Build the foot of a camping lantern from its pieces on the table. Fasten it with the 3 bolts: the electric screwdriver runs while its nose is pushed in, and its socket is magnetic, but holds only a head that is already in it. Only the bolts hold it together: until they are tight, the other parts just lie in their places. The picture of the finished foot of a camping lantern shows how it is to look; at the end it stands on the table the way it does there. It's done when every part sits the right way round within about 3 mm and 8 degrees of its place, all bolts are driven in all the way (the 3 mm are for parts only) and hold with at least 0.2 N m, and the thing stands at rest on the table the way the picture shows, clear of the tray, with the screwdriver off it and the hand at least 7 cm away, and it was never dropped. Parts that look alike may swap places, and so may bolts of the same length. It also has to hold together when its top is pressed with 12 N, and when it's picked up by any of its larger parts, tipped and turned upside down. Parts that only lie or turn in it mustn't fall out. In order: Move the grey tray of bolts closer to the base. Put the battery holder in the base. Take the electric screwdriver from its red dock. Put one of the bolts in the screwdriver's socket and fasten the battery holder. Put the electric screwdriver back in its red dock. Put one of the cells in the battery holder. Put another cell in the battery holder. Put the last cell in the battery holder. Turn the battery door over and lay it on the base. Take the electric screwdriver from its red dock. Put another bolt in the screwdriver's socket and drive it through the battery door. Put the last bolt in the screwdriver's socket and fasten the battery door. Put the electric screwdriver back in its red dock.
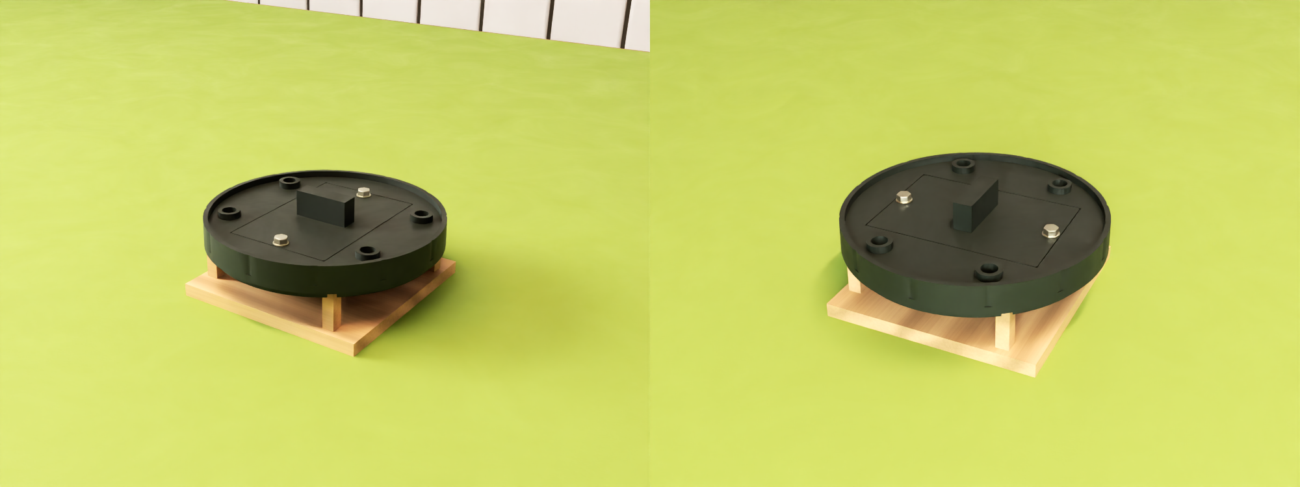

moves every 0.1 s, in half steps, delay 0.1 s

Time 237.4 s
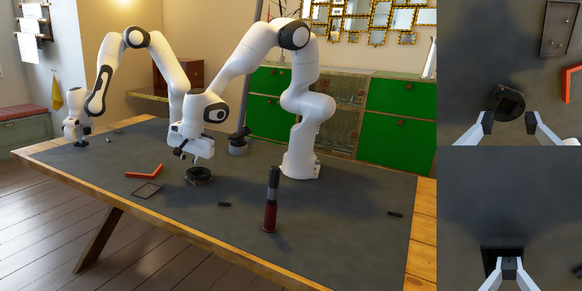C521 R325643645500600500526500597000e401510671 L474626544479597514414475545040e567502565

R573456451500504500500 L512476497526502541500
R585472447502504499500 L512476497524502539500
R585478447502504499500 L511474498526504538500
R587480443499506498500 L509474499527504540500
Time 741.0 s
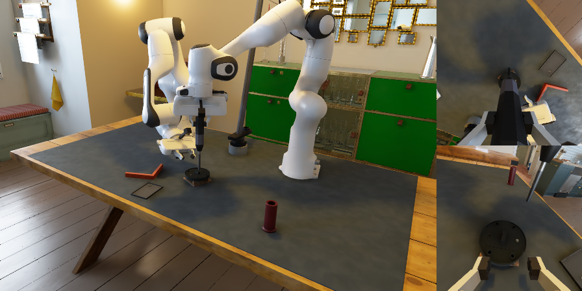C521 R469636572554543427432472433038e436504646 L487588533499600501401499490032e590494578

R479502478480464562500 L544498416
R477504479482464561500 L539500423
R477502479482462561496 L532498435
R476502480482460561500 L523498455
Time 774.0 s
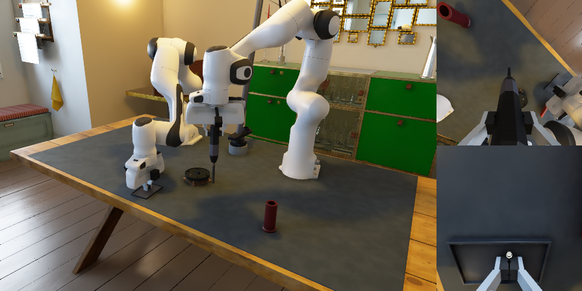C521 R431657538500600501544499590002e449526620 L499588511499600500401499490032e590494575

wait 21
R500502500500500500509
R500492500
R501482502500504500500
R501476502498522501500
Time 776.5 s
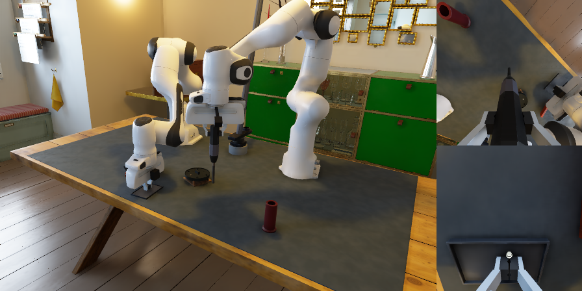C521 R431655538500600500547500588002e449525620 L499588511499600500401499490032e590494575

R503484505500544500500
R504494507500562500500
R505498508501572502500
R505500508501574502500e533502500
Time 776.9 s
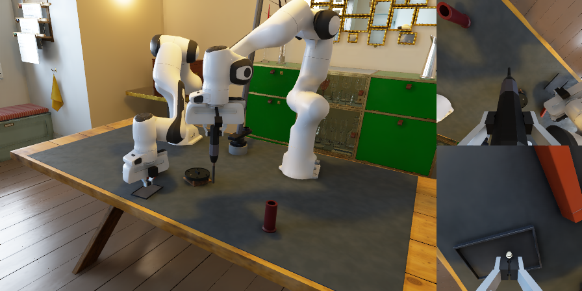C521 R432653539500600500582500557003e453524622 L499588511499600500401499490032e590494575

R504500507500574500500
R504502507500574500509
R504500507500574500500
R507500507501574502500
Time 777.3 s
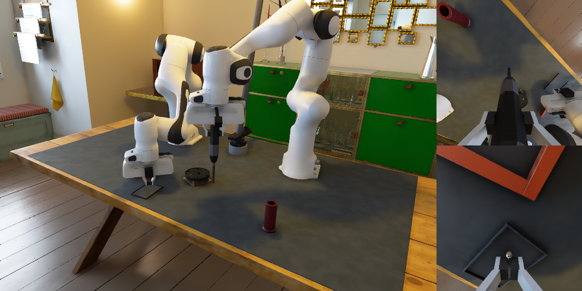C521 R433653541500600500600500505003e459524622 L499588511499600500401499490032e590494575

R504500507501572502500
R503502505500566500500e529506501
R500504504500556500500
R502510503500536500500
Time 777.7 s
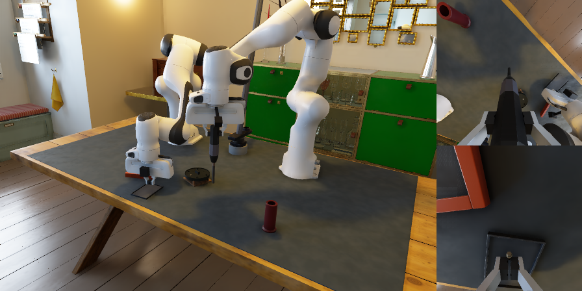C521 R434654542500600500593500463003e464525622 L499588511499600500401499490032e590494575

R503516501500516500500
R501516502
R501510502
R499504503500500500500
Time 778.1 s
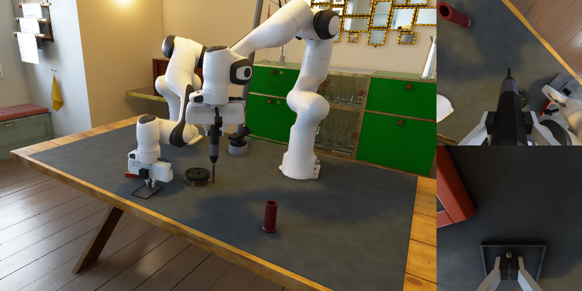C521 R434657542500600500590500456003e465527621 L499588511499600500401499490032e590494575

R502502503500502500500
R503500505
R503498505
R502498506
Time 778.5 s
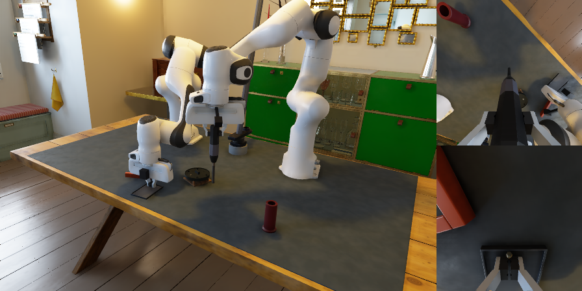C521 R434657543500600500590500456003e465526622 L499588511499600500401499490032e590494575

R502500506
R502502506
R503502508
hold
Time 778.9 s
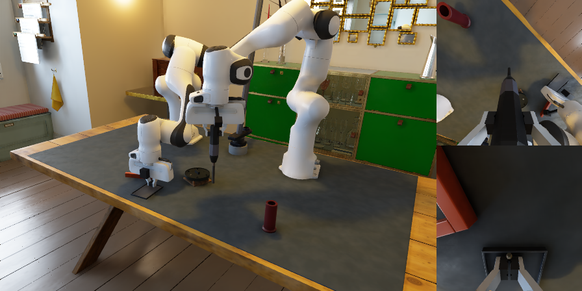C521 R435657544500600500590500456003e465526622 L499588511499600500401499490032e590494575

R503502505
hold
hold
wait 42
R503502505502500499490
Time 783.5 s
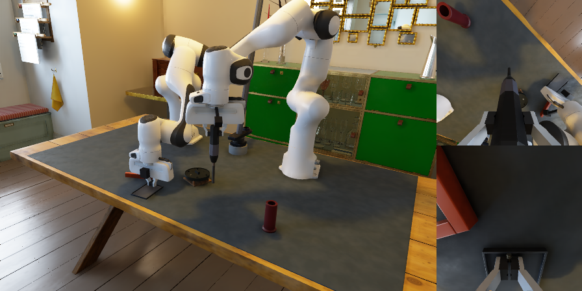C521 R435657544500600500590500456003e465526622 L499588511499600500401499490032e590494575

hold
R502500503
R502500499
R501494497
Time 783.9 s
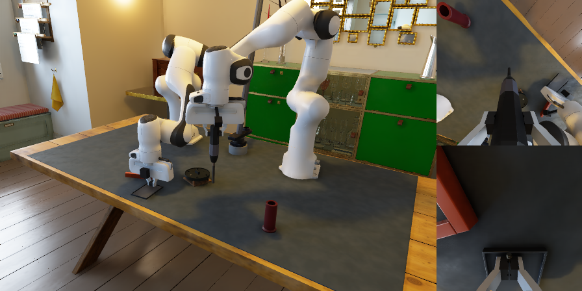C521 R435657544501600500590500456002e465526622 L499588511499600500401499490032e590494575

R498478497
R499454498499502498500
R505428504496508493500
R511418510493518485500
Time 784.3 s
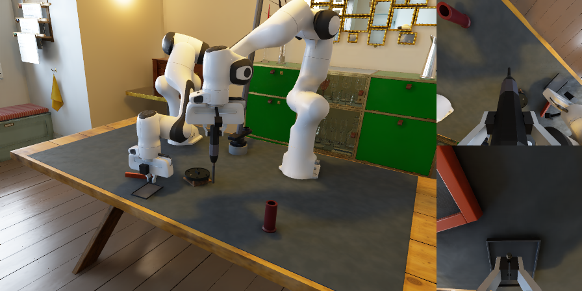C521 R435645544504600498588496452002e464520627 L499588511499600500401499490032e590494575

R516436521488530474500
R521462529485540465500
R521478534484544460500
R522484531488544458500e470474528
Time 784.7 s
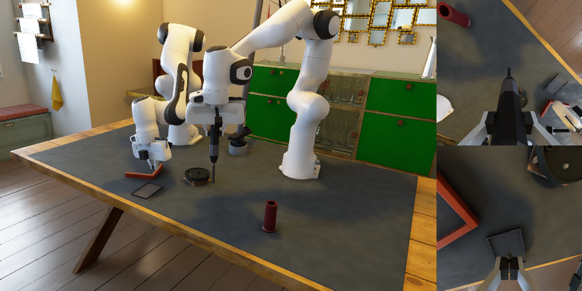C521 R439637550526595483566470431002e456510636 L499588511499600500401499490032e590494575

R522488531493542455500
R522488531493542452500
R520486532497540450500
R523486533499538449500 L498498504
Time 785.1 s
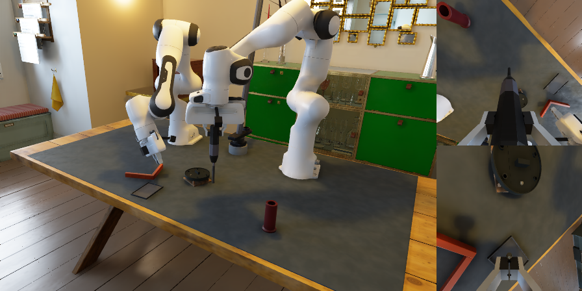C521 R444635557549581468528450418002e451506642 L499588511499600500401499490032e590494575

R522486531502534447500 L491496515
R522486531503532444500 L478494533
R520486532504530443500 L464490556
R521486529506528442500 L453488575
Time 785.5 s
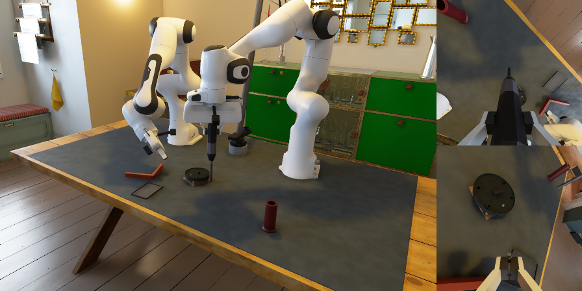C521 R449632564567559455487449415002e446504645 L493587519499600500401499489032e590494576

R521486529508524441500 L447488585
R520488532509520440500 L447490588
R519486533511518439500 L448490587
R519486533513514438500 L447490585
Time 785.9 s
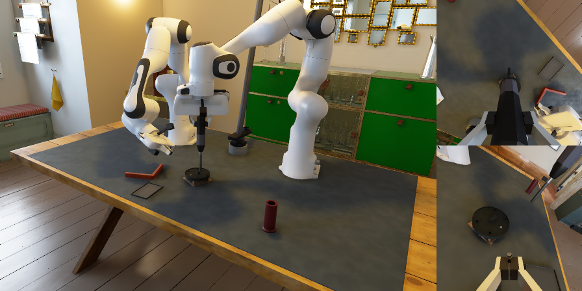C521 R453629569578535448459465416002e441505644 L483586535499600500401499489032e588494578

R519488533513510438500 L447490585
R519496533512506440500 L447490588
R518516529510504449500e476548439 L448488587
R514532522508502460500 L450488586
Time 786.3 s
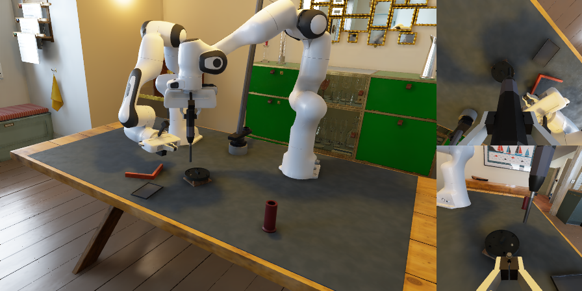C521 R457628576583507445445493417002e436511636 L472584554499600500401499489032e583494581

R507534512504500476500 L449488584
R500528504 L449488584
L455490575
R500506500 L465490560
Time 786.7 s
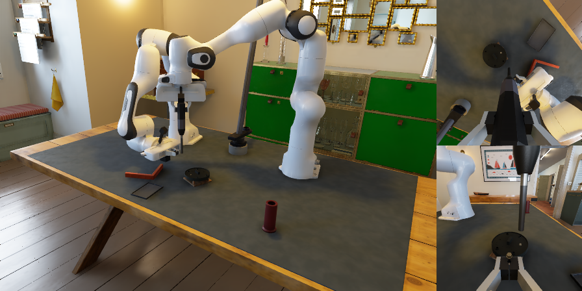C521 R457634577583499445445501417002e434518628 L462582571500600500401500489032e576496583

L476492541
L484496524
hold
hold
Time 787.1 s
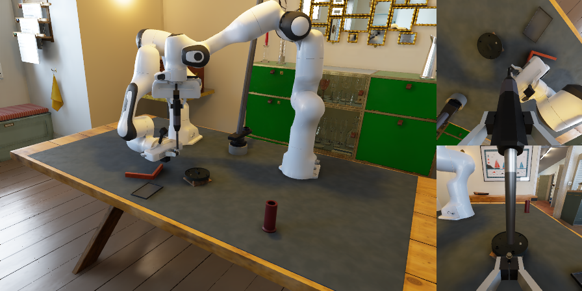C521 R458634577583500445445501417002e434518628 L458581577499600500401499490032e573497584

L499496498
hold
L500498500
hold
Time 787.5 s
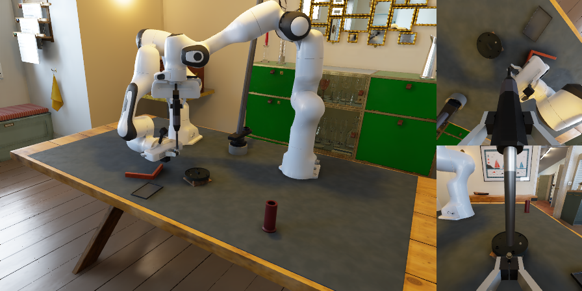C521 R458634577583500445445501417002e434518628 L458581577499600501401499490032e573497584

hold
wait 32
R502496499
R502490496
R502488496
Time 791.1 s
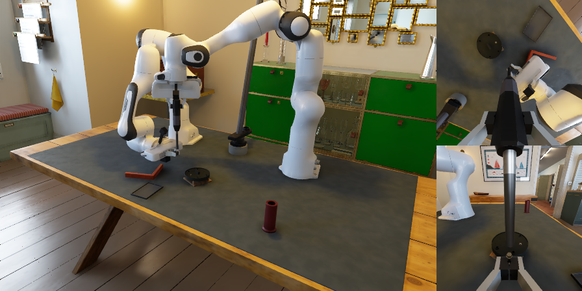C521 R458633577583500445445501417002e434517629 L458581577499600501401499490032e573497584

R501490497
hold
hold
R500498500
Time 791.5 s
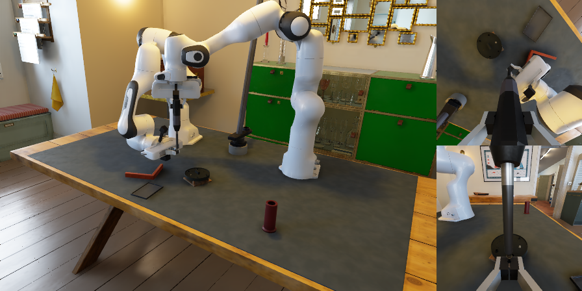C521 R458632577583500445445501417002e434516630 L458581577499600501401499490032e573497584

hold
hold
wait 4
R502496499
R501494497
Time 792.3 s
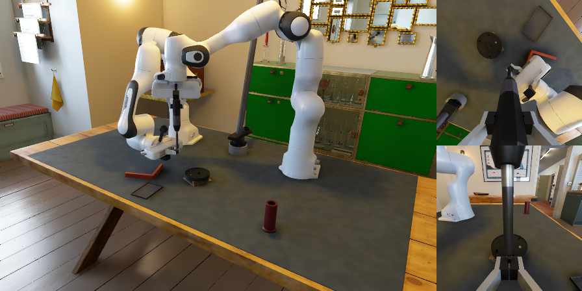C521 R458631577583500445445501417002e434516630 L458581577499600501401499490032e573497584

hold
R500496500
R500496500
R500494500
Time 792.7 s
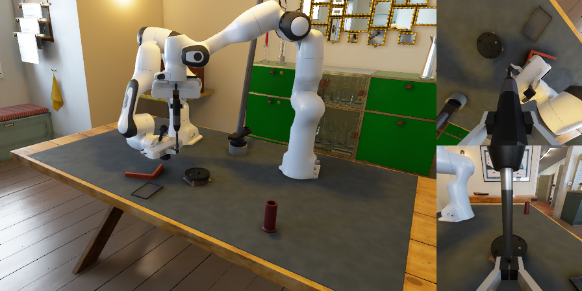C521 R458631576583500445445501417002e434515631 L458581577499600501401499490032e573497584

R500494500
R499492498
R499490498
hold
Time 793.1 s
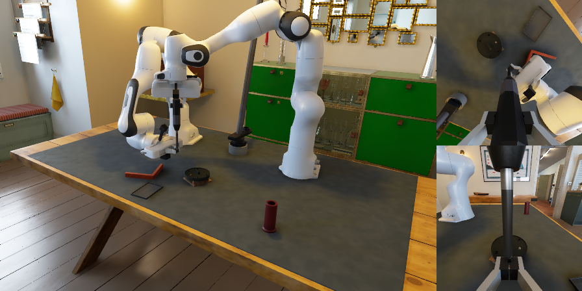C521 R458630576583500445445501417002e435515632 L458580577499600500401499490032e574497584

R500492500
hold
hold
hold
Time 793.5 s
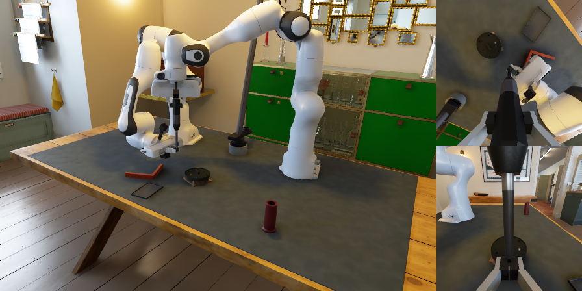C521 R458629576583500445445500417001e435514632 L458580577499600500401499490032e574497584

hold
R500500500
R500504500
R500506500
R500504500
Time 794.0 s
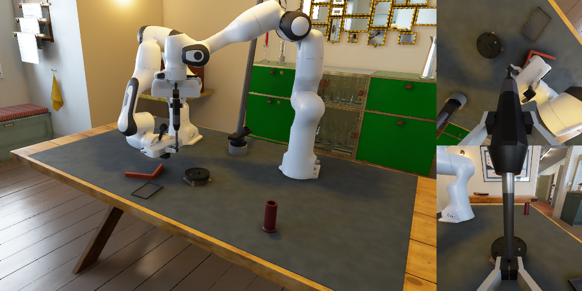C521 R458630576583500445445500417001e434515632 L458581577499600500401499490032e574497584

R498502501
hold
hold
R500500500
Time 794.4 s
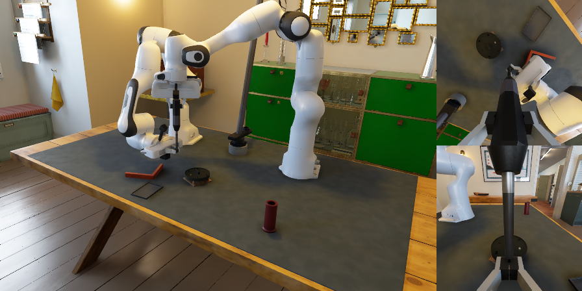C521 R458630577583500445445500417001e434515631 L458581577498600500401498490032e574497584

hold
R500502500
R499508503
R499516506
R498520504
R498518504
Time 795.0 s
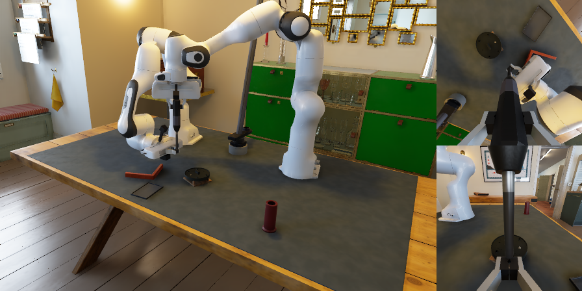C521 R458632577583500445445500417001e434517629 L458581577499600501401499490032e573497584

hold
R501504502
hold
R500502500
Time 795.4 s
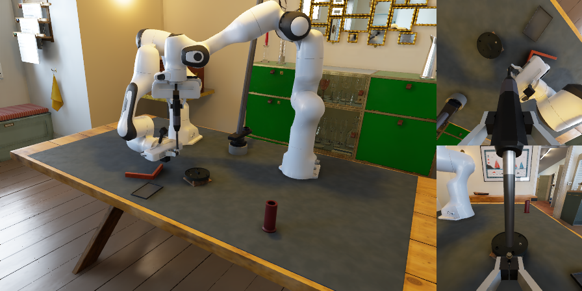C521 R458634577583500445445501417002e433518628 L458581577499600501401499490032e573497584

hold
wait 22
R501496497
R501492497
R502490496
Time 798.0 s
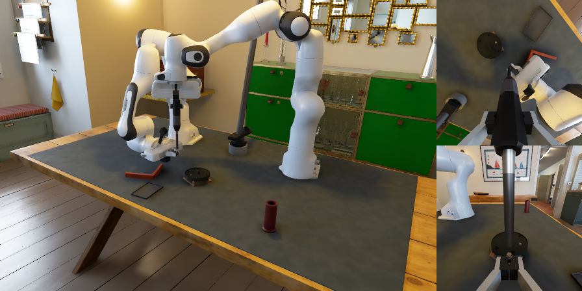C521 R458633577583500445445501417002e433517629 L458581577499600501401499490032e573497584

R502490496
R501492497
hold
hold
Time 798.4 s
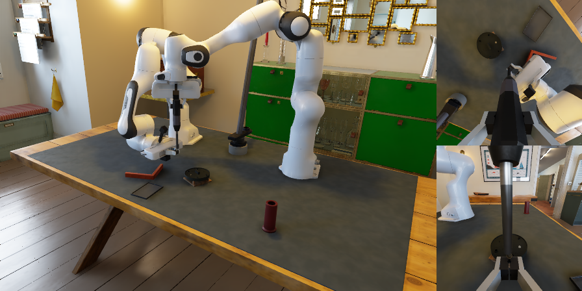C521 R458632576583500445445501417002e434516630 L458581577499600501401499490032e573497584

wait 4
R503500501
hold
R503500501
hold
hold
hold
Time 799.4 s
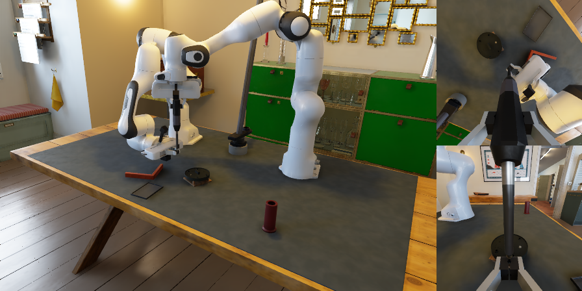C521 R458632577583500445445501417002e434516630 L458581577499600501401499490032e573497584

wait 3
R500498500
hold
R500496500
R500494500
R498494501
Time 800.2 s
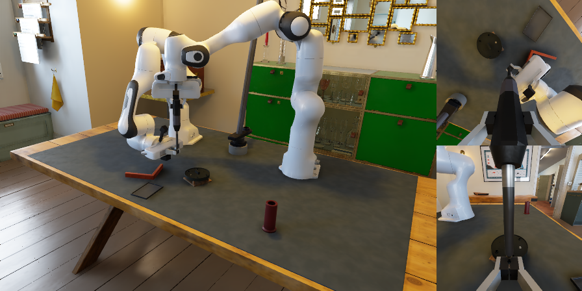C521 R458631577583500445445501417002e434516631 L458581577499600500401499490032e573497584

R498494501
R500494500
R502492499
R502492499
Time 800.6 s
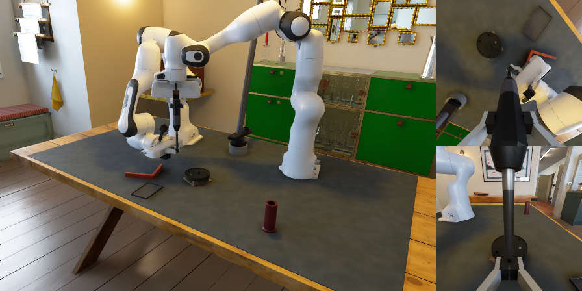C521 R458630577583500445445501417002e434515632 L458581577499600501401499490032e573497584

R500490500
R500490500
hold
R502492499
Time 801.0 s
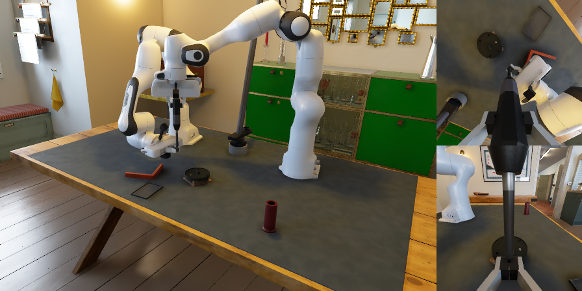C521 R458629577583500445445501417001e434514633 L458580577499600501401499490032e573497584

hold
hold
hold
R500498500
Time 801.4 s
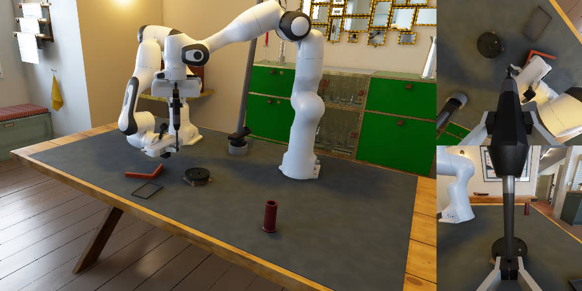C521 R458629577583500445445501417002e434514633 L458580577499600501401499490032e573497584

R500500500
R500504500
R500506500
R500506500
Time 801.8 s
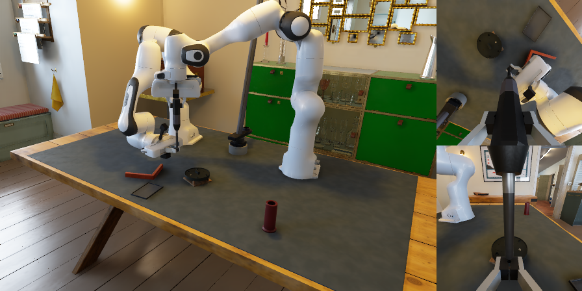C521 R458630577583500445445501417001e434514632 L458580577499600501401499490032e573497584

hold
hold
hold
hold
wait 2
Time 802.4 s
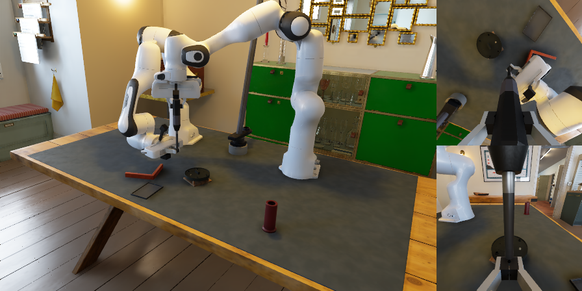C521 R458630577583500445445501417001e434515632 L458581577499600501401499490032e573497584

hold
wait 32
R500498500500500500515
R499500498500500500513
hold
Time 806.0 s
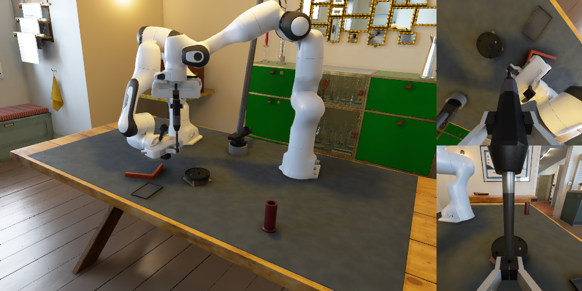C521 R458630576583500445445500417016e434515632 L458581577499600501401499490032e573497584

hold
hold
L506498498
R501500502500500500505 L519500493
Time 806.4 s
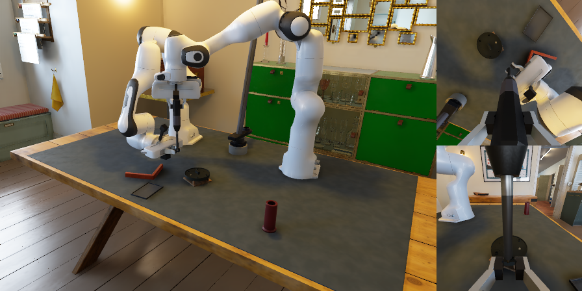C521 R458630576583500445445501417014e434515631 L458581577499600500401499490032e574497584

R508506497502502503500 L540508484
R520514487508506509516e525492503 L563514477
R537522477513510518500 L581518471
R552530470518514524510 L589518468
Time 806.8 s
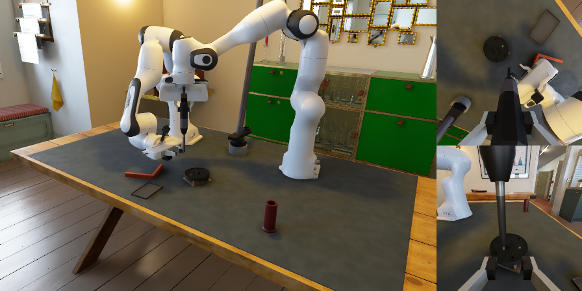C521 R463634573580510441441501420038e439513632 L473585572498600500401498490032e584494584

R559536465521518527500 L587522469
R560538467521518527503 L578526470e557496490
R551536473518514522500 L558534475
R540536477512510516500 L532540487
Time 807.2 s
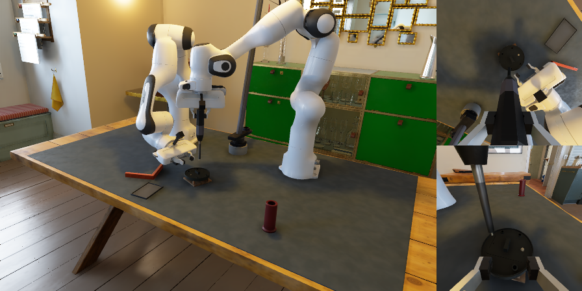C521 R475641567570530436432501426044e448511634 L487592566499600501401499490032e596493582

R526534481508506509500 L512538497
R519528486 L503528501
R509518492 L500514500
R505508497 L500504500
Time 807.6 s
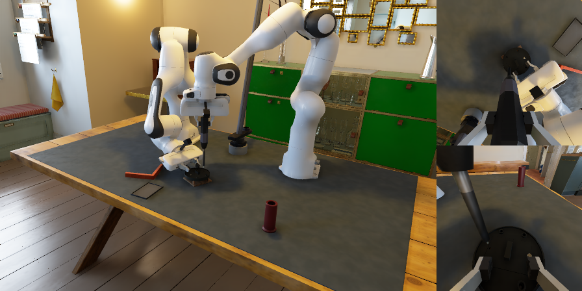C521 R478646564568534435431501428044e451515630 L488597566499600500401499490032e594493582

R502504499
R501504502
R501504502
R498504501 L500498500
